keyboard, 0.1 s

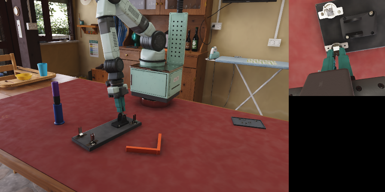R -107 418 987, 16 98 -13, -64 0 -77, 12. Camera 1240, 1 33 94, 100 -2 0

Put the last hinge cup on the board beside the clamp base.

> f1 x12
